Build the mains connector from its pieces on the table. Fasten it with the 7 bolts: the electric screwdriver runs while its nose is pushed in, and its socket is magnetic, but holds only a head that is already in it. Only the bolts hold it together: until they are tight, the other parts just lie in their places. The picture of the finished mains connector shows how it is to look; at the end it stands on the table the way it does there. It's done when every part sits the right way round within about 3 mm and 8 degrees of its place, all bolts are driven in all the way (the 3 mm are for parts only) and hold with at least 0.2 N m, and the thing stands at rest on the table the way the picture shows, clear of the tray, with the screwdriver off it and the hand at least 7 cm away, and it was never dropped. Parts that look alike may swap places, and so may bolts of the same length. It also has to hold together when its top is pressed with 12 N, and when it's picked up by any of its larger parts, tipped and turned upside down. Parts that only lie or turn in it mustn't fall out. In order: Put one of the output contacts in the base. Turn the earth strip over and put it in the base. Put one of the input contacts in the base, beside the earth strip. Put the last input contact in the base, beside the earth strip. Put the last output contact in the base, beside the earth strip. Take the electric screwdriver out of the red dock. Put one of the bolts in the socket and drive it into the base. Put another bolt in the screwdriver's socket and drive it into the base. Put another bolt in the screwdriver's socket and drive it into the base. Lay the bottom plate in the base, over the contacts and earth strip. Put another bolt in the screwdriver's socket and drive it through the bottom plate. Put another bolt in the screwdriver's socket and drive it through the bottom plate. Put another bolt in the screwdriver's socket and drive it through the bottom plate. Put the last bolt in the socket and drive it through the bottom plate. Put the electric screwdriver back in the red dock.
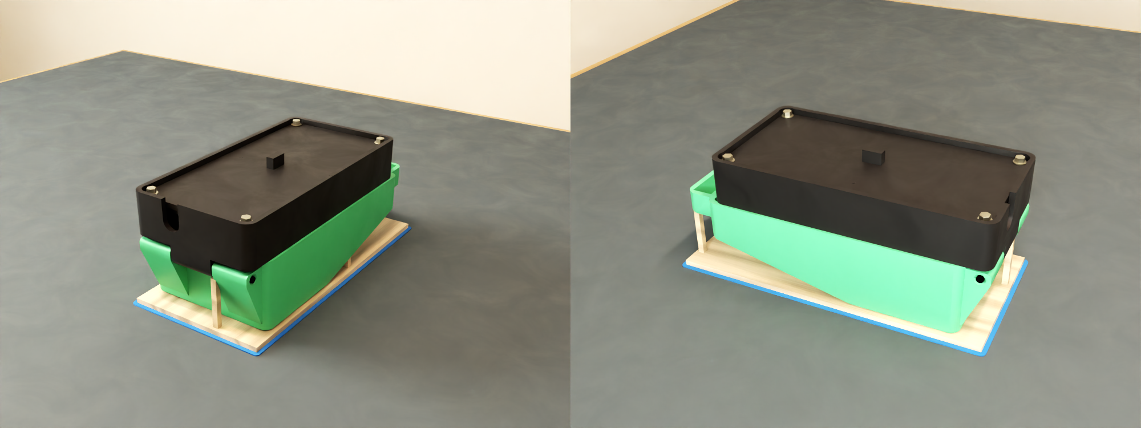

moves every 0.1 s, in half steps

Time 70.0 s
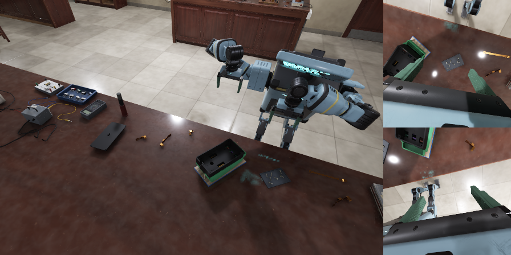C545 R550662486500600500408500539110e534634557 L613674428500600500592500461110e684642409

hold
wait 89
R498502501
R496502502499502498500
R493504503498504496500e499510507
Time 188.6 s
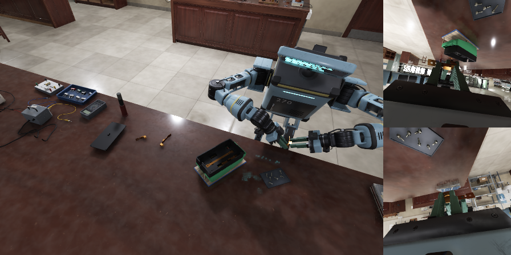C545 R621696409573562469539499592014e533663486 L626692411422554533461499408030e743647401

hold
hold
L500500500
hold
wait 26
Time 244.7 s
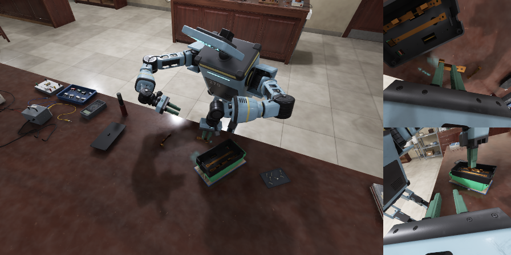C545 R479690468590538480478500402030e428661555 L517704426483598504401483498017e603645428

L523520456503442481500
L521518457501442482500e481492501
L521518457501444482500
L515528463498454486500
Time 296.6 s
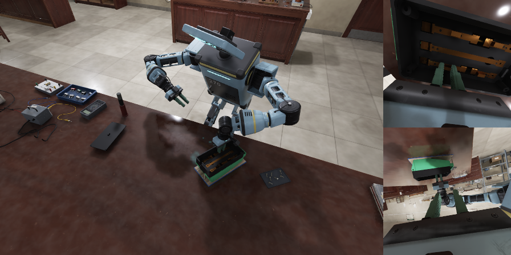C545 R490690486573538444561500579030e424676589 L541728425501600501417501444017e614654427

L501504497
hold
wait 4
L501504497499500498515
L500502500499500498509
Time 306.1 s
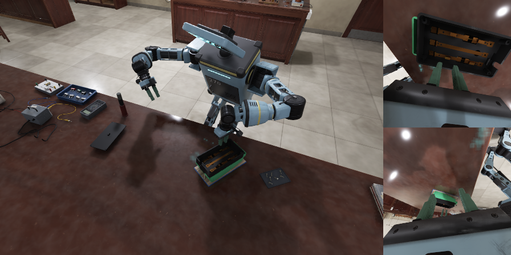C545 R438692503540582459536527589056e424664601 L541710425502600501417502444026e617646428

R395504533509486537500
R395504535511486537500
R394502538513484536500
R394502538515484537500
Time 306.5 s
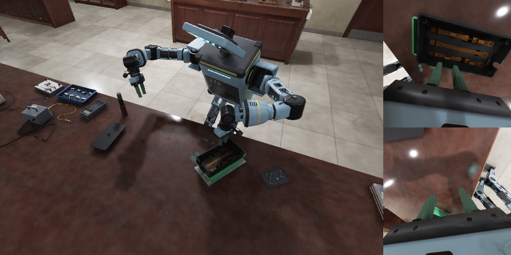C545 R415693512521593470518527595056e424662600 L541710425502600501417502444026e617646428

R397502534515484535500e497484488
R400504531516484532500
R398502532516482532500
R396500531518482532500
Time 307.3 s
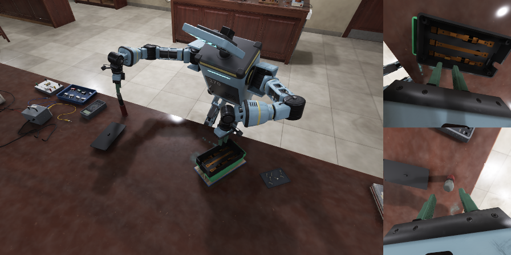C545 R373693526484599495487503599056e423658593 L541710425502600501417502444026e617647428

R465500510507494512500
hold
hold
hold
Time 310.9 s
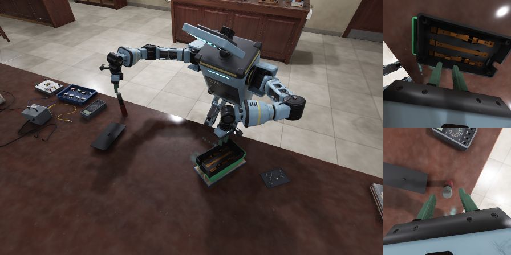C545 R370694527480598496483500599056e423658592 L541710425502600501417502444026e617647428

R502538495500482500500
R502550495500482500500
R501558497500488500500
R500562500500494500500e500514511
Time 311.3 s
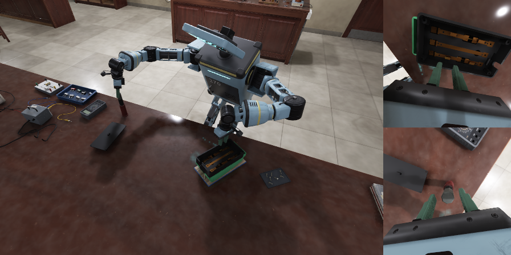C545 R371703526480598494472500596056e423662593 L541710425502600501417502444026e617647428

R500558500 Le501494502
R500546500
R500536500
R498530501
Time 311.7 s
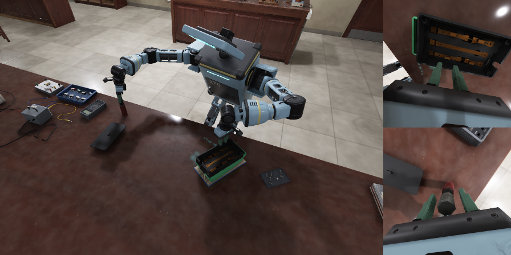C545 R371715526481598494471500596056e423665594 L541710425502600501417502444026e617646428

R498522501
R500512500
R500504500
hold
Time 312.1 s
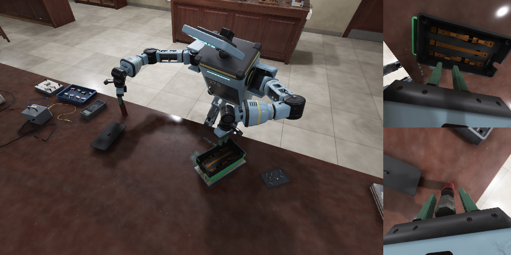C545 R370718526481598494471500596056e423666595 L541710425502600501417502444026e616646428

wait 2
R500500500500500500460
R500500500500500500460
R500500500500500500460
R500500500500500500460
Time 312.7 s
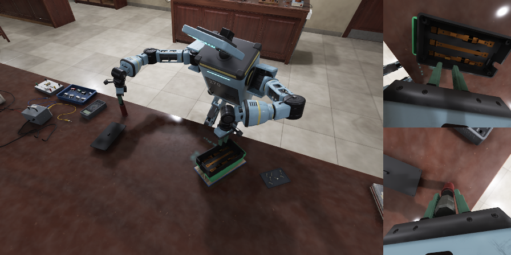C545 R370718526481598494471500596029e423666594 L541710425502600501417502444026e616646428

R500500500500500500490
R500500500500500500490
R500500500500500500490
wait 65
R498498501
R498492501
R498480501
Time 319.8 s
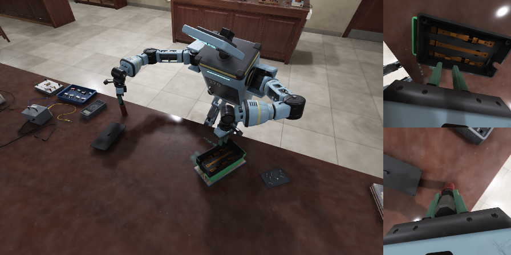C545 R370718526481598494471500596029e423665594 L541710425502600501417502444026e616646428

R500464500
R500450500
R499442498
R501438497
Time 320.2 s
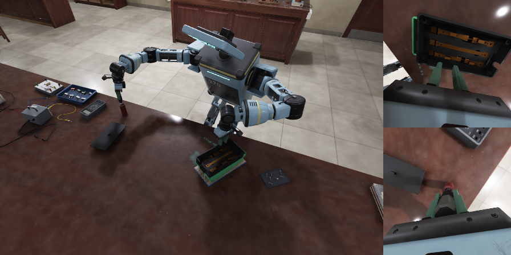C545 R370708526481598494471500596029e423663594 L541710425502600501417502444026e616646428

R500434500
R501432502
R502430499
R502428499
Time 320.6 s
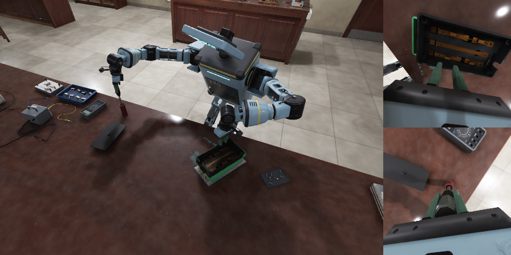C545 R370694526481598494471500596029e422658592 L541710425502600501417502444026e616646428

R500426500
R500434500
R499450498 L500500500
R499470498
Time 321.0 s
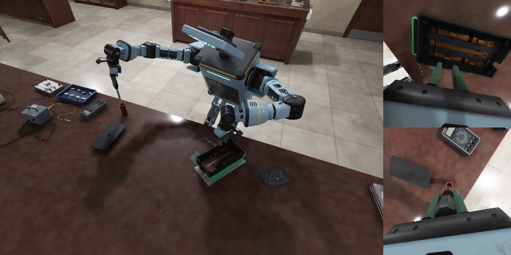C545 R370681526481598494471500596029e423653588 L541710425502600501417502444026e616646428

hold
hold
hold
hold
B500501500
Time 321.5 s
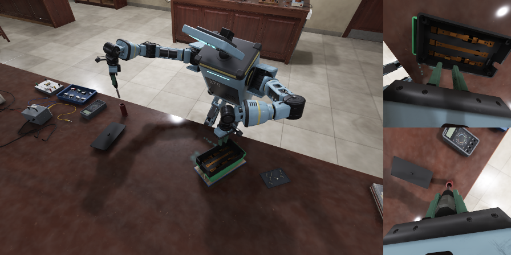C545 R370679526481598494470500596029e423652588 L541710425502600501417502444026e616646428

B499504502
B499508505
B498513509
B497518511
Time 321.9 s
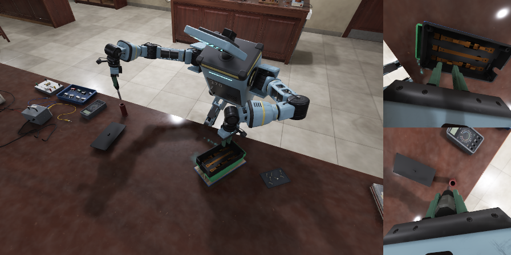C545 R373679522481598493469500595029e425652584 L546710423502600501418502443026e621646428

B497523514
B496526516
R502496499 B495529518
B495532520
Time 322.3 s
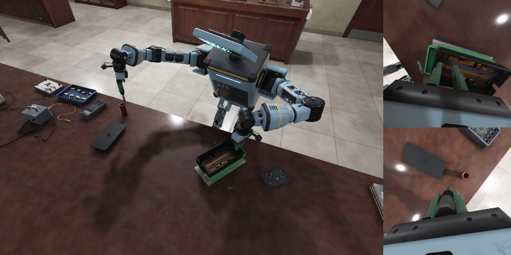C545 R387679505481598492464500593029e434652572 L565710416502600501421502439026e637646425

B495534521
B494536522
B494537523
B494537523
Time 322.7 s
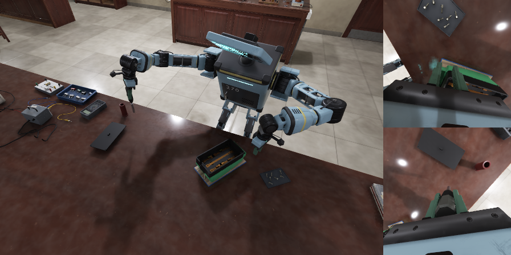C545 R406679485482598491458500591029e448652556 L589710409502600501425502433026e660646423

B494536522
B494535521
B495533520
B495530519
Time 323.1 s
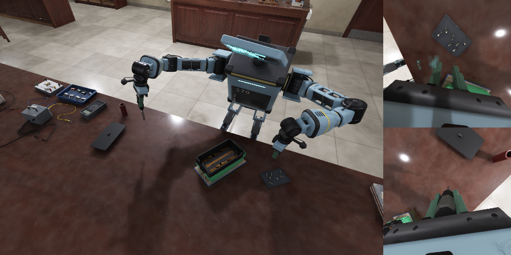C545 R425679468482598490452500588029e462652541 L612710404501600501430502429026e683646422

B496527518
B496524515
B497520512
B498516509
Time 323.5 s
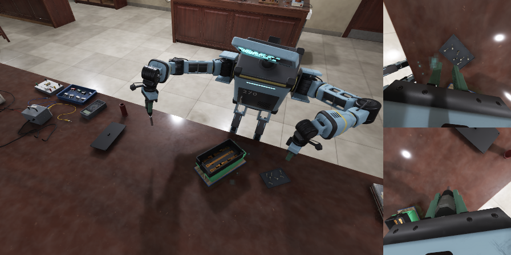C545 R438679457482598489448500586029e473652531 L628710401501600501433502426026e699646423

B498511507
B499506504
hold
hold
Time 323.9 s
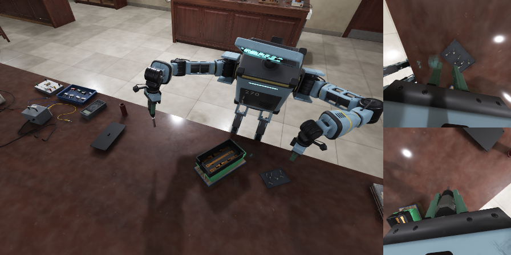C545 R441679455483598489447500585029e476652528 L632710401501600501434502425026e704646423

hold
hold
hold
hold
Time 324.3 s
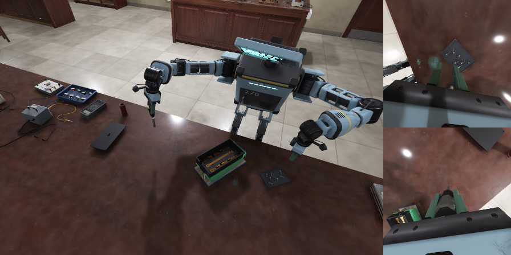C545 R440679455483598489447500585029e476652529 L631710401502600501434502425026e704646423

hold
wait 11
L497504499500498500483
L490512498500496500500
L480526493500490500500
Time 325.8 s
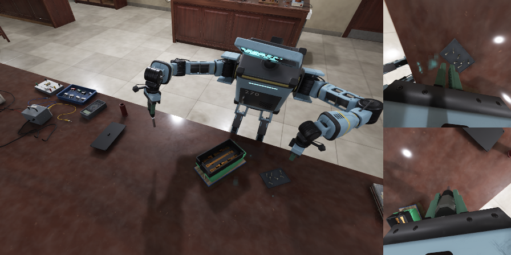C545 R441679455483598489447500585029e476652528 L630712400502600501435502424007e703646422

L462544488498482501500
L449556482498478501500
L447560483499476503500
L453552485499478503500
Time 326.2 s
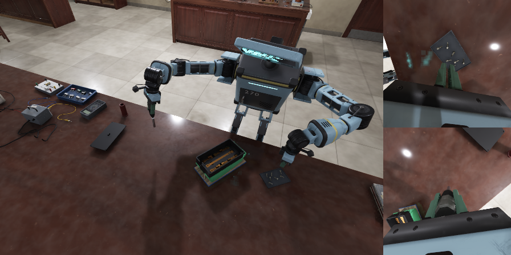C545 R440679455483598489447500585029e476652528 L620724397501600501449501414007e692651418

L465538489498484501500
L479522491498490501500
L492508497
hold
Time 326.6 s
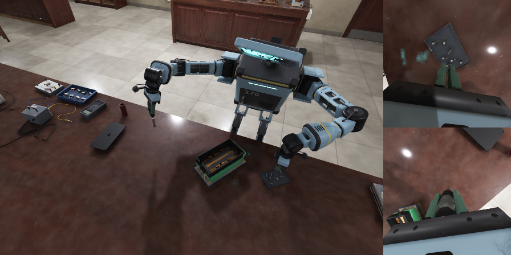C545 R440679455483598489447500585029e476652528 L615728396500600500454500411007e687654417

hold
L500500500
hold
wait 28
L502500499500506500500
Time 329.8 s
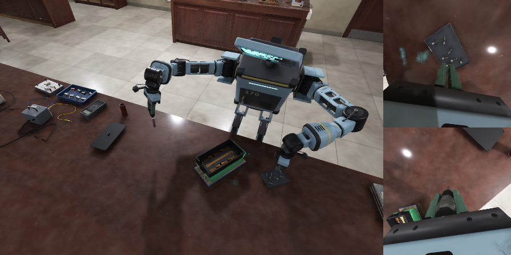C545 R440679455483598489447500585029e476652528 L615728396500600500454500411007e687654417

L504502498500514500500
L506504500500530500500
L508506499500546500500e504498500
Re500500500 L508508499500554500500
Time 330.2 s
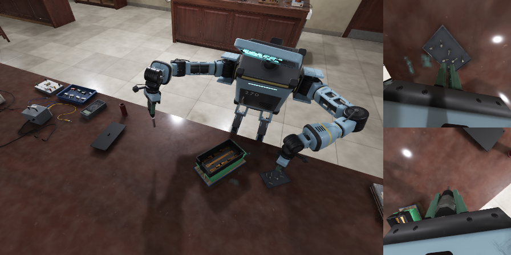C545 R440679455483598489447500585029e476653528 L617729395500600500436500423007e688654417

L509508501500558500500
L510506498498560501500
L513514499500562500500
L510508498500562500500
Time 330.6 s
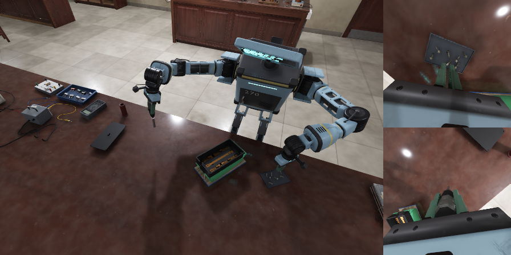C545 R440679455483598489447500585029e476652528 L619731395500600500407500464007e689655417

L510508498500558500500
L510508498500560500500
L510508498500562500500
L511508500500562500500
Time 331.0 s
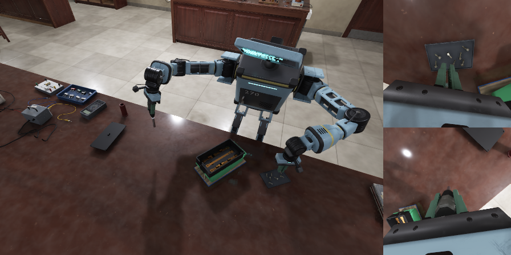C545 R440679455483598489447500585029e476652528 L621733395500600500400500504007e691657417

L511510500500560500500
L512510497500560500500
L512508497500562500500
L511508500500560500500e507500501
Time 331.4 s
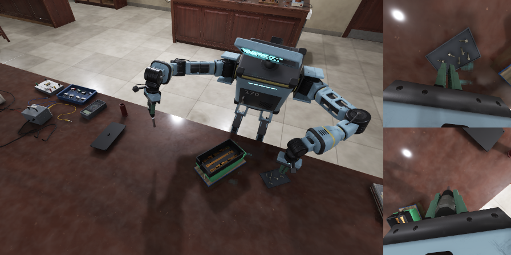C545 R440679455483598489447500585029e476652528 L623735394500600500415500553007e693659418

L509508501500558500500
L511508500500560500500
L510506498500562500500
L511508500500562500500
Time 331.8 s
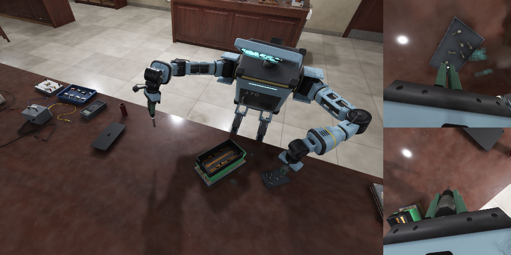C545 R440679455483598489447500585029e476652528 L626737394500600500447500585007e695659418

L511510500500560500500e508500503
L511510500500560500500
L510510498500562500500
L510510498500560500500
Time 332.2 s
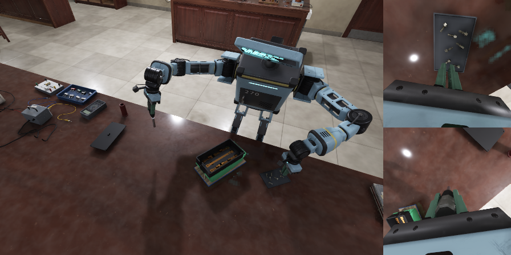C545 R440679455483598489447500585029e476652529 L628739394501600500491500600007e696660419

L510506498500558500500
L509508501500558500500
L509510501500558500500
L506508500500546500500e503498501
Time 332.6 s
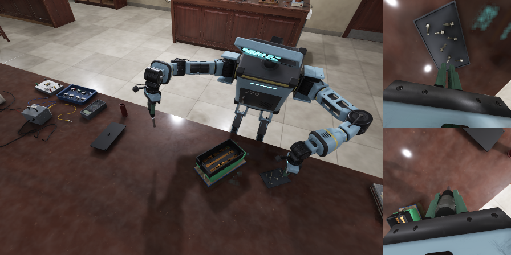C545 R440679455483598489447500585029e476652529 L630741394500600500533500594007e698661419

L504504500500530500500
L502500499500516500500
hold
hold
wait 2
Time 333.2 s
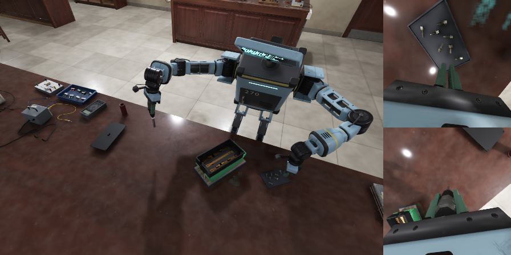C545 R440679455483598489447500585029e476652529 L630741394500600500543500590007e698661419

hold
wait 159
L499502503500498500500
L497504503501496502500
L493506503501494502500
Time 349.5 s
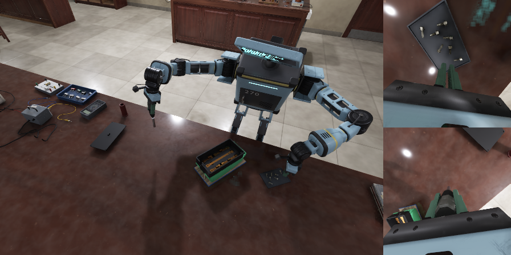C545 R440679455483598489447500585029e476652529 L630742394500600500541500591007e698661419

L491506504500492500500
L491506504500492500500
L492506506500492500500
L493506505500492500500
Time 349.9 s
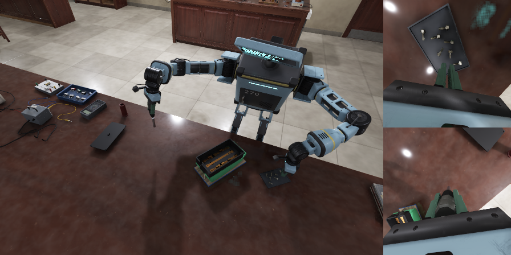C545 R440679455483598489447500585029e476652529 L628743395500600500535500594007e697662419

L493506505500494500500
L491506504500494500500
L491506504500492500500
L491506504500492500500
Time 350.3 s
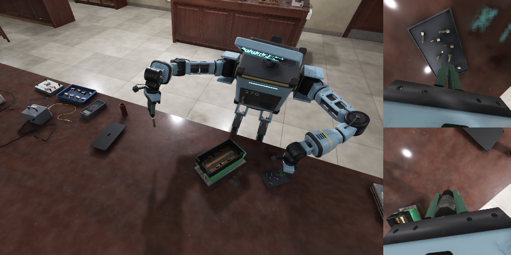C545 R440679455483598489447500585029e476652529 L626744396500600500530500595007e695663418

L491506504500492500500
L491506504500492500500
L492506506500494500500
L495508504500496500500
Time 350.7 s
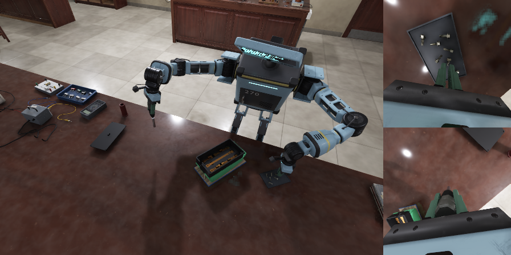C545 R440679455483598489447500585029e476652529 L624746397500600500525500597007e693664418

L497510503500496500500
L498510501
L498510501
L498508501
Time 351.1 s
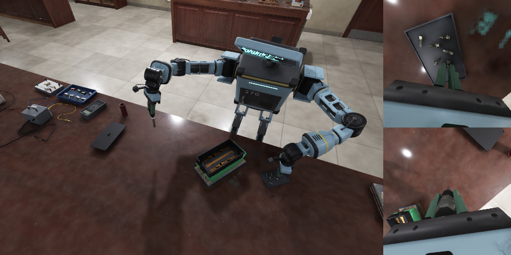C545 R440679455483598489447500585029e476652529 L623748397500600500524500597007e692665418

L496504502
L496504500
L497506499
L500508500
